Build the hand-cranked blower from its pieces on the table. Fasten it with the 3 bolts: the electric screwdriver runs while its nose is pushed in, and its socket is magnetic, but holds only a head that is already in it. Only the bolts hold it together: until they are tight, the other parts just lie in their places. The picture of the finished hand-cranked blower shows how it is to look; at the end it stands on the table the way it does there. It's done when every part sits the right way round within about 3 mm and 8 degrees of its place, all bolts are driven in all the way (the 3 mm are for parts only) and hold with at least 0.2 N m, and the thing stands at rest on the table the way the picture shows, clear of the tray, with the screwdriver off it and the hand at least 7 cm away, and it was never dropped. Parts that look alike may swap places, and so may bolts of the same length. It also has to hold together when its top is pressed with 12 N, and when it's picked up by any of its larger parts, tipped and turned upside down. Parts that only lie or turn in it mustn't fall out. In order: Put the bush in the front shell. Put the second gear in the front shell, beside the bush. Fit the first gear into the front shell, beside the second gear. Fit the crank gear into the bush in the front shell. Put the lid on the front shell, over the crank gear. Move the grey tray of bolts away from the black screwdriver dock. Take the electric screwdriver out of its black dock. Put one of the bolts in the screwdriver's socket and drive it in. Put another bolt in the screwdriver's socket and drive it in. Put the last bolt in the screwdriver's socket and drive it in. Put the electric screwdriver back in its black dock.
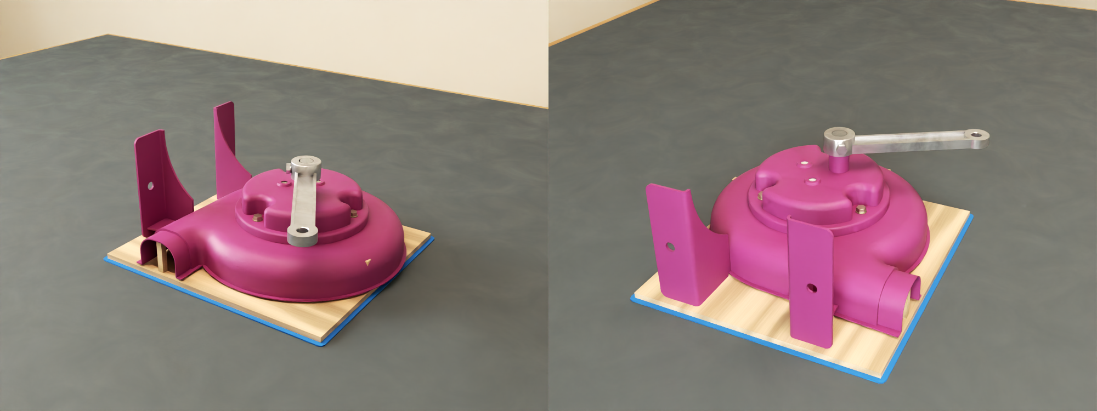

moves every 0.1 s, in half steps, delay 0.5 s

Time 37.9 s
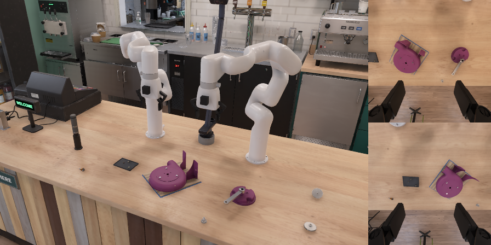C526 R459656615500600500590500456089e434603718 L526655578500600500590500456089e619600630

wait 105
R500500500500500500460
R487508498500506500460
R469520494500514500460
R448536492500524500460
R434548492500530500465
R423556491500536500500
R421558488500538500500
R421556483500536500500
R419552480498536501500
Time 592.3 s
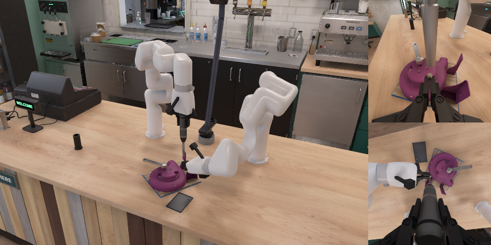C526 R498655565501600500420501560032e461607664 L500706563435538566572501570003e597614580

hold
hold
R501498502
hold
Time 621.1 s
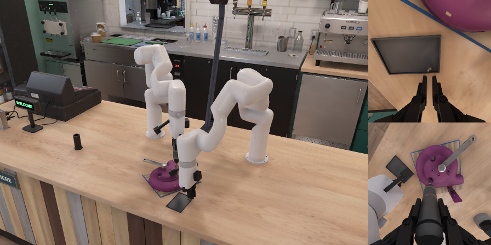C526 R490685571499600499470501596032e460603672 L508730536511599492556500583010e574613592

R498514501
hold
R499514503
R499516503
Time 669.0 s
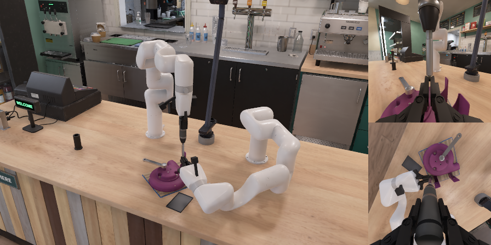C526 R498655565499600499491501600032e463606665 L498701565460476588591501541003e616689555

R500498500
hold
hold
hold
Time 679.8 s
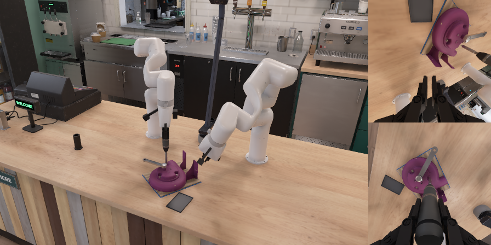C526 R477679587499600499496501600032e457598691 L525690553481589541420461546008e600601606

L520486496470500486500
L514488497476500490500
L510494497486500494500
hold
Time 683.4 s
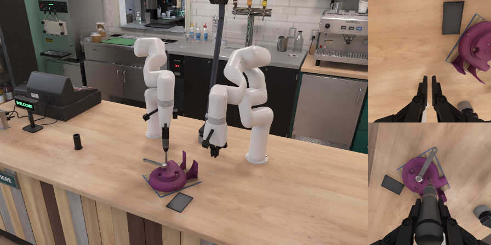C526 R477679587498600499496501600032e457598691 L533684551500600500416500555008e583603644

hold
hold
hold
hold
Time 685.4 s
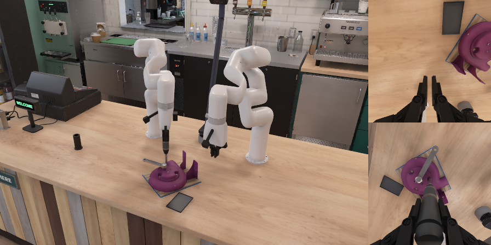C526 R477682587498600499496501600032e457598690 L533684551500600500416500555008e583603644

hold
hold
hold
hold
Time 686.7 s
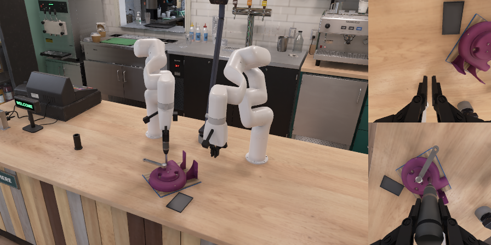C526 R477683586498600499496501600032e457598690 L533684551500600500416500555008e583603644

hold
hold
hold
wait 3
R500500500
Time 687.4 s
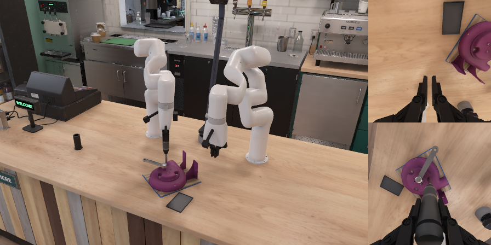C526 R477683587498600498496502600032e457598691 L533684551500600500416500555008e583603644

R501504497
R501506497
R500506500
R500498500
R498498501
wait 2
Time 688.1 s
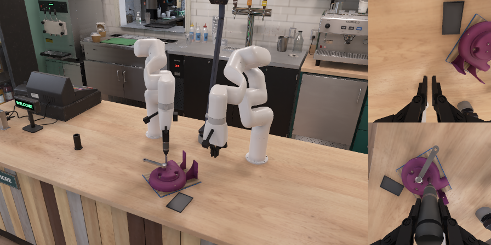C526 R477683587498600498496502600032e457598690 L533684551500600500416500555008e583603644

hold
hold
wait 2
R500500500
hold
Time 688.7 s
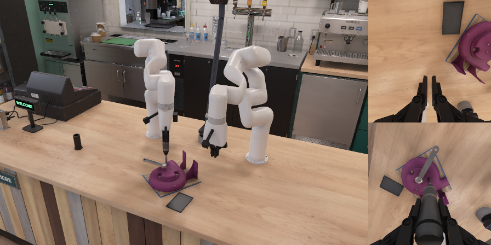C526 R477684586498600498496502600032e457598690 L533684551500600500416500555008e583603644

R500502500
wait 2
R498502501
R499502503
hold
R503502501
R504500498
R501500497
hold
R498500496
R496500497
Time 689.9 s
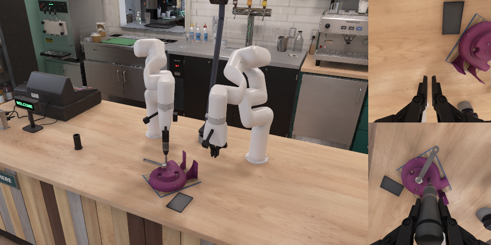C526 R477684587498600498496502600032e457598690 L533684551500600500416500555008e583603644

R496500500
R496500505
hold
R502500504
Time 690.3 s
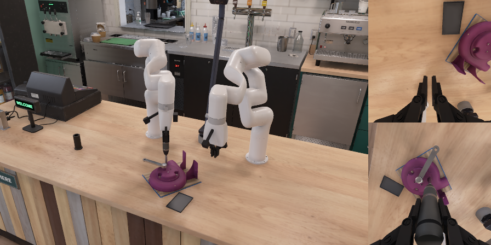C526 R477684586498600498496501600032e457598690 L533684551500600500416500555008e583603644

R504502503
R505502502
R505500502
R505500502
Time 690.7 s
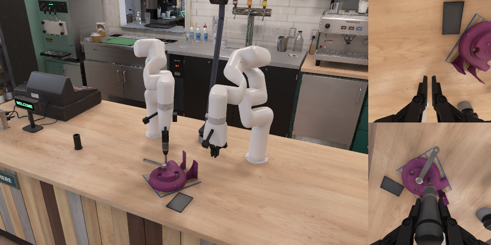C526 R476684587498600498496502600032e457598690 L533684551500600500416500555008e583603644

R502500499
hold
R498498496500500500500
R499500498
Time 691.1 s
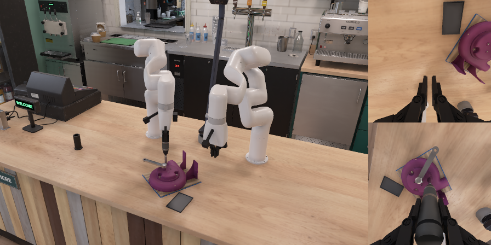C526 R477684587498600498496502600032e457598690 L533684551500600500416500555008e583603644

R499502498498500501500
hold
R499500498
R499500498
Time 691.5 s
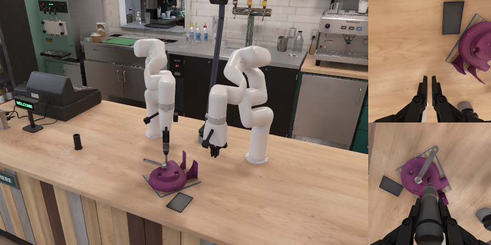C526 R477684587497600498496502600032e457598690 L533684551500600500416500555008e583603644

R499502498
R500502500501500502500
R500504500
R498504501503500501500
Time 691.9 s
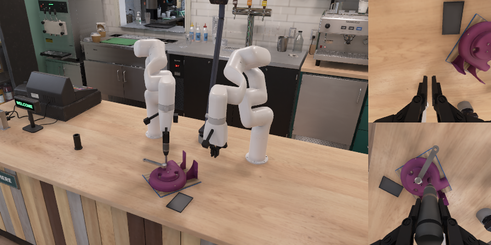C526 R477685587497600498496502600032e457598690 L533684551500600500416500555008e583603644

hold
R499504503504500498500
hold
R502504504502500499500
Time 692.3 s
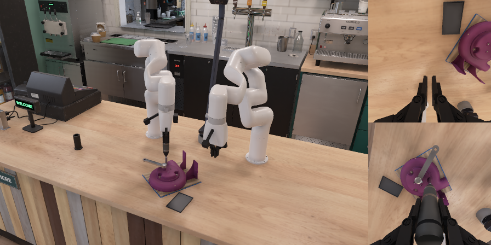C526 R477685587497600499496501600032e457598689 L533684551500600500416500555008e583603644

R500498500500500500500
hold
hold
hold
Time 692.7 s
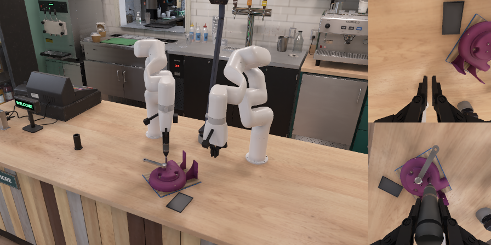C526 R477685586498600499496501600032e457598689 L533684551500600500416500555008e583603644

hold
hold
R500500500
R500504500
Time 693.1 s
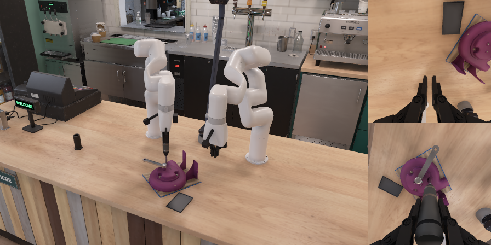C526 R477685587498600499496501600032e457598689 L533684551500600500416500555008e583603644

R500508500
R500510500
R500512500
hold
R498510501
R498512501
hold
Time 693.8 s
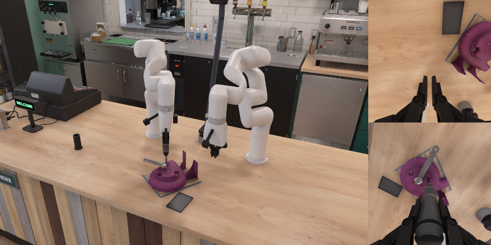C526 R477685586498600499496500600032e457598689 L533684551500600500416500555008e583603644

R499512503
hold
hold
R500512500
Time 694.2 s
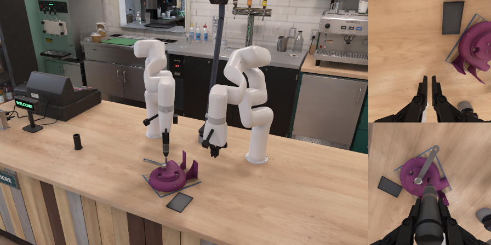C526 R477686586498600500496500600032e457599688 L533684551500600500416500555008e583603644

hold
R498512501
R499512503
hold
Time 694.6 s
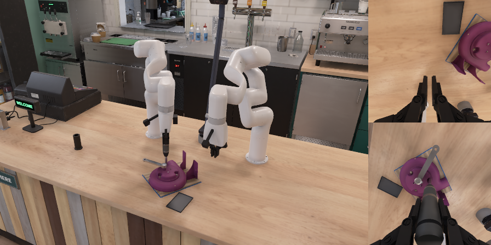C526 R477686586498600499496500600032e457598688 L533684551500600500416500555008e583603644

hold
R498514501
hold
hold
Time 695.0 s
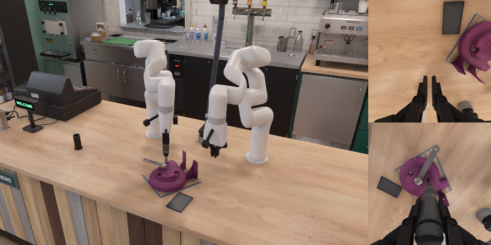C526 R477686586498600500496500600032e457599688 L533684551500600500416500555008e583603644

hold
hold
hold
hold
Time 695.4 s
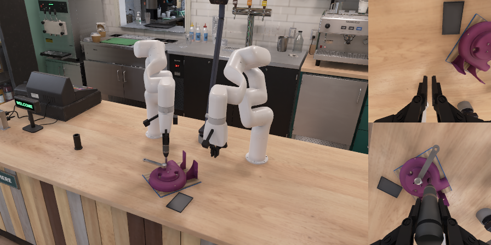C526 R477687586498600500496500600032e457599688 L533684551500600500416500555008e583603644

hold
hold
hold
hold
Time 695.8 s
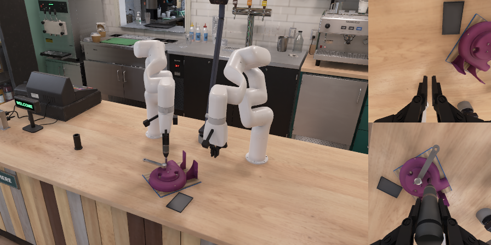C526 R477687586498600500496500600032e457599688 L533684551500600500416500555008e583603644

hold
hold
hold
hold
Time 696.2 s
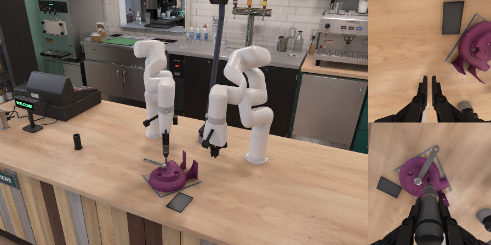C526 R477687586498600500496500600032e457599688 L533684551500600500416500555008e583603644

R500504500
R500498500
R500496500
R498492501
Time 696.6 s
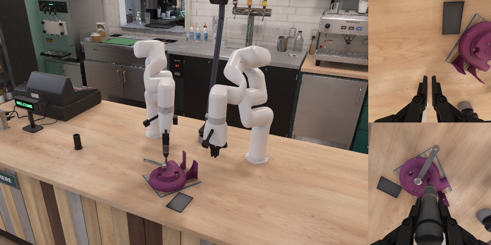C526 R477687586498600500496500600032e457599688 L533684551500600500416500555008e583603644

R498488501
R497478499
R499462498
R500456500
R502458499
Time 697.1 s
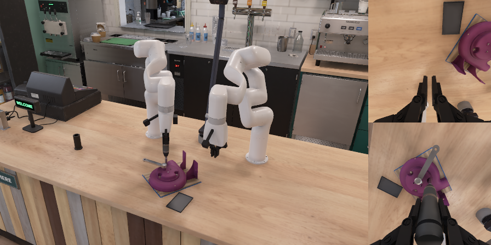C526 R477686586498600500496500600032e457598689 L533684551500600500416500555008e583603644

R501468497
R501482497
R500494500
hold
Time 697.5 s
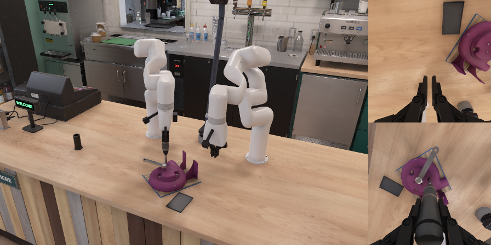C526 R477681586498600499496501600032e457598690 L533684551500600500416500555008e583603644

hold
hold
hold
hold
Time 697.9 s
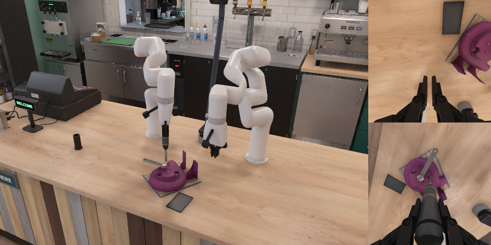C526 R477676586498600499496501600032e457598691 L533684551500600500416500555008e583603644

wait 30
R488494507500502500500
R469488519500504500500
R443480528500508500500
R423474539500510500500e502498551
R409470546500512500500
R411470550500512500500
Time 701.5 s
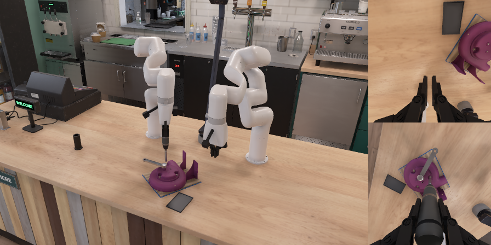C526 R476676587498600499496500600032e457598691 L533684551500600500416500555008e583603644

R410474552502512499500
R406474550500514500500
R408480549500514500500
R405480551501512502500
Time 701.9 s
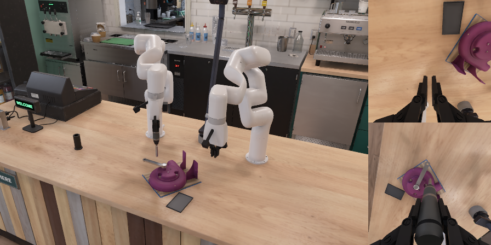C526 R460670595498600499504501600032e457598702 L533684551500600500416500555008e583603644

R398480552503514501500
R408482544500514500500
R406484545500514500500
R406484548500512500500
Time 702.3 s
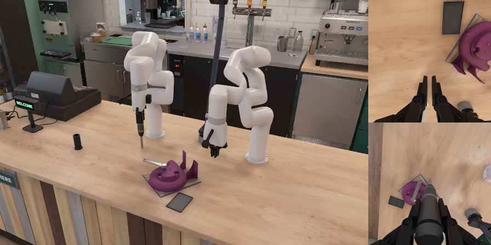C526 R441666606498600499513501599032e458599712 L533684551500600500416500555008e583603644

R406486548500512500500
R405486546500514500500
R406488548501514502500e491498496
R406490550501512502500
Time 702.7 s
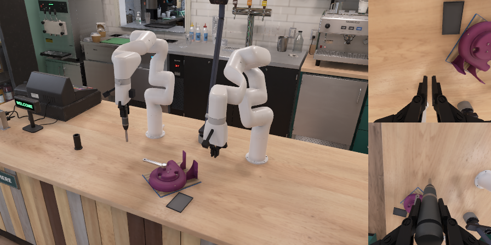C526 R419662616498600499524501597032e459600717 L533684551500600500416500555008e583603644

R408490549500512500500
R409496551500514500500
R405496551501514502500
R402494550501514502500
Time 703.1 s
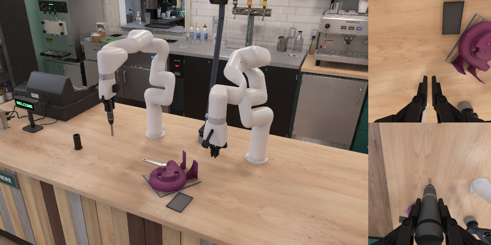C526 R398660627498600500533501594032e458600717 L533684551500600500416500555008e583603644

R398496552500514500500
R402498550498512501500
R405502551500512500500
R406504553501514502500
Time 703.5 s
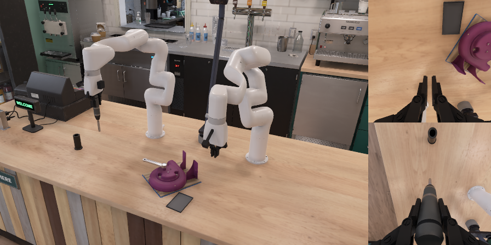C526 R378658638498600500542501591032e456599713 L533684551500600500416500555008e583603644

R418512546501512502500
R445524529498508501500
R472534511
R487538505501502502500
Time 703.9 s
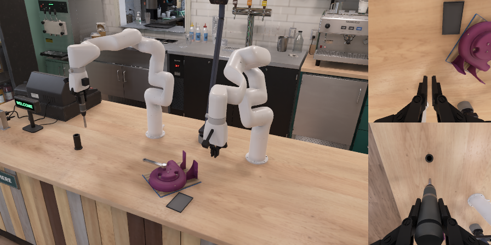C526 R357659649499600500551501586032e450598703 L533684551500600500416500555008e583603644

R497530499
R501514497
hold
hold
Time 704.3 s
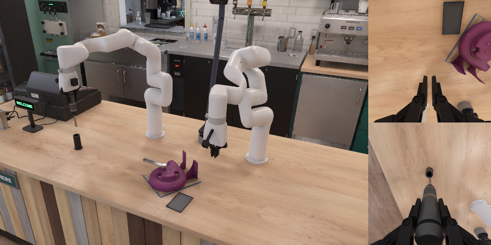C526 R343664656498600500556501583032e444599696 L533684551500600500416500555008e583603644

hold
hold
hold
hold
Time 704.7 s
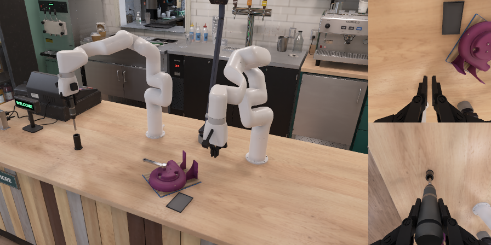C526 R343668656498600500557501582032e444599696 L533684551500600500416500555008e583603644

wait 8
R500502500
R499514498
R498530496
R501540497
R502544499
R501546502
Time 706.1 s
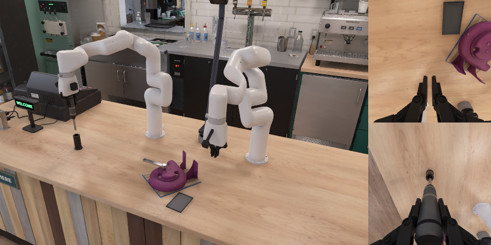C526 R343668656498600500556501583032e444599696 L533684551500600500416500555008e583603644

R501552502
R501548502
R500538500
R499528498
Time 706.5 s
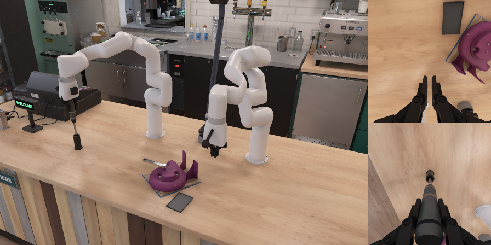C526 R343676656498600500557501582032e443599695 L533684551500600500416500555008e583603644

R501528497
R502526499
R501524502
R499524503
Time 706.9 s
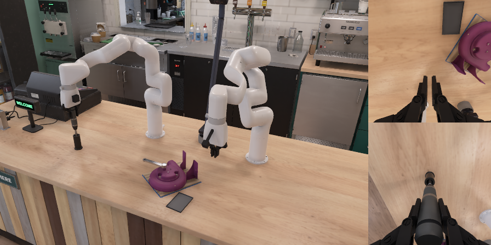C526 R343687656498600500557501582032e442599693 L533684551500600500416500555008e583603644

R498522501
hold
R500500500
hold
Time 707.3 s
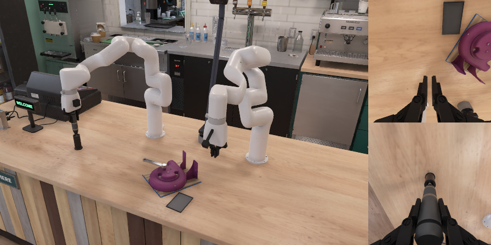C526 R343693656498600500557501583032e441599691 L533684551500600500416500555008e583603644

R500498500
hold
R500500500
R502502499
